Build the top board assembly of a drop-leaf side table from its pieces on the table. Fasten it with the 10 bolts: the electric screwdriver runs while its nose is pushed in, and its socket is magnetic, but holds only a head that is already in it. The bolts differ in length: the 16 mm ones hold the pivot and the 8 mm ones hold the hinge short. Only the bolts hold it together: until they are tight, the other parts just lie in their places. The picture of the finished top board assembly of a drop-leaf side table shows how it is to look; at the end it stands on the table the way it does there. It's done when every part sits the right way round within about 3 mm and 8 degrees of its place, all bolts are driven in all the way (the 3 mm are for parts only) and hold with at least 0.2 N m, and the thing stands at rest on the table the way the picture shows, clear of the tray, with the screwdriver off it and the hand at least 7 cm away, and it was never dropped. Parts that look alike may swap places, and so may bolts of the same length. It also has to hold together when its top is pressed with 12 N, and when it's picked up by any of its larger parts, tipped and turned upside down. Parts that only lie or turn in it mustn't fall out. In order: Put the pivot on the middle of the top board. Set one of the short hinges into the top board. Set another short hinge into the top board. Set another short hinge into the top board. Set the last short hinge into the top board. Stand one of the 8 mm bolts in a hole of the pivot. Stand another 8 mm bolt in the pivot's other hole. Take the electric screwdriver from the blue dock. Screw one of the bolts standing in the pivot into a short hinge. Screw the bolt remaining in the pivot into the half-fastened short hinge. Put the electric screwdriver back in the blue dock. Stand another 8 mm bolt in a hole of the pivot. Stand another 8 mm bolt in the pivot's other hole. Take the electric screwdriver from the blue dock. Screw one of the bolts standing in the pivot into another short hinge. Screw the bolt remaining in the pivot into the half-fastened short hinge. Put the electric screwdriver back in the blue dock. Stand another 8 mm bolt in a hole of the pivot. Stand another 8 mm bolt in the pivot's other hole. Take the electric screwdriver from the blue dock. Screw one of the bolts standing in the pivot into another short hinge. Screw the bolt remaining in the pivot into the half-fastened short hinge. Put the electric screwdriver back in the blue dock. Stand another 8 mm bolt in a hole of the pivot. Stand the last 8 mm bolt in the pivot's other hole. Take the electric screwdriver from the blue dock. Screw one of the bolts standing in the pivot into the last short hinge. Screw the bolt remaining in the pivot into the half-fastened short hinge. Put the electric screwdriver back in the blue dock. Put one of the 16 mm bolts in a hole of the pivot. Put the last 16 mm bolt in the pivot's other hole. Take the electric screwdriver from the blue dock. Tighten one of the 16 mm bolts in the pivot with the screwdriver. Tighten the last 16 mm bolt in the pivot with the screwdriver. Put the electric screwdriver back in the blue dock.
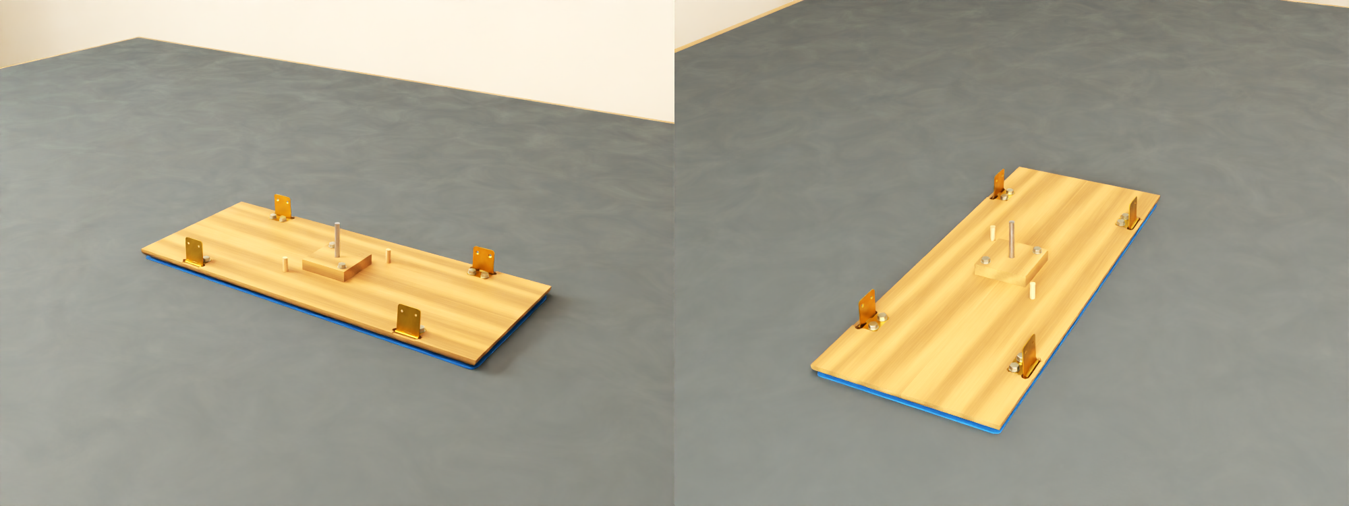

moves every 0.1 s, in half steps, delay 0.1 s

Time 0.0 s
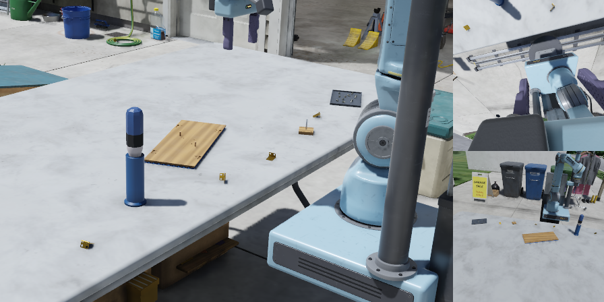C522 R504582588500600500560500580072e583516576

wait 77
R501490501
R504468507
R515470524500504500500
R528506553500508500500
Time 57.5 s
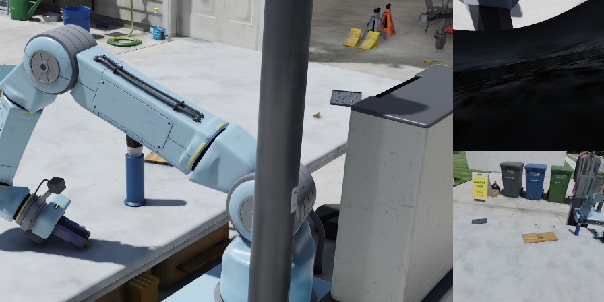C522 R439668546587548490512500599017e435576532

R500504500
R500504500
R500500500
hold
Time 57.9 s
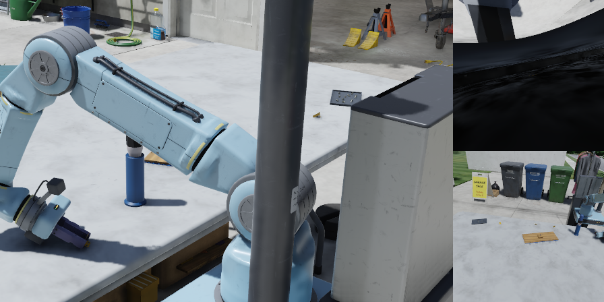C522 R439668546588547490512500599017e435576532

hold
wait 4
R500500500500500500515
R500500500500500500509
hold
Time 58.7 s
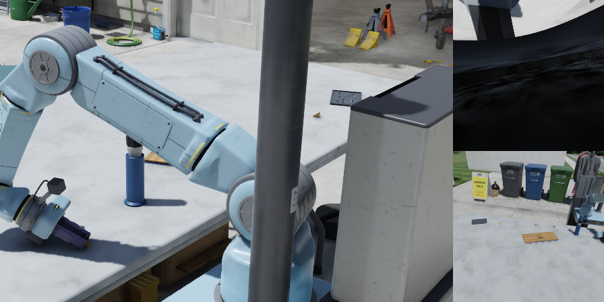C522 R439668546587548490512500599023e435576532

hold
hold
hold
R500500497
R500496497
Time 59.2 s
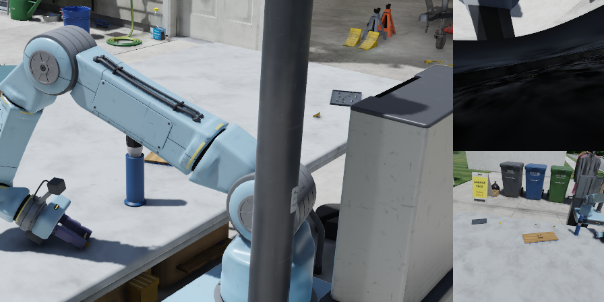C522 R439668546587548490512500599026e435576532

R499490499
R499484499
R499480499
R500478500
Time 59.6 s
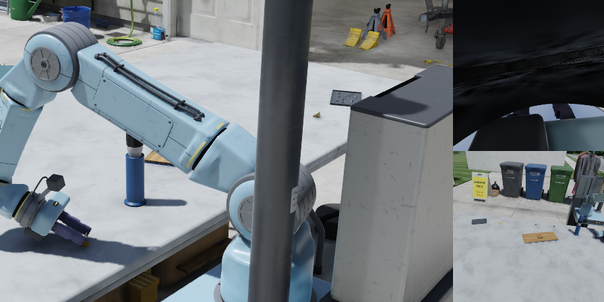C522 R439665545587548490512500599026e436574532

R501480501
hold
hold
R500500500
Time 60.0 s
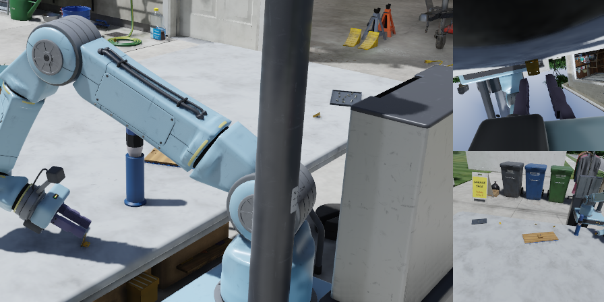C522 R439662546587548490512500599026e437571531

hold
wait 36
R500488500
R500468500500500503500
R500464500502500517500
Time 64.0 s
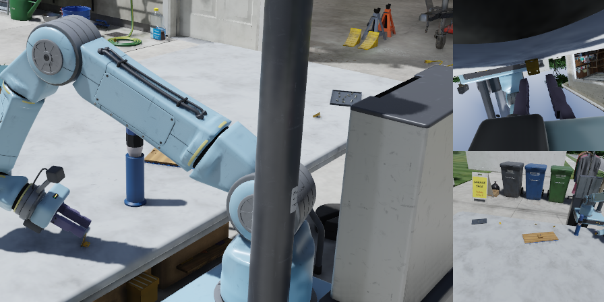C522 R439661546587548490512500599026e437571531

R499478499505500534500
R497494497507500545500
R497502497507500551500
R499506499506500553500
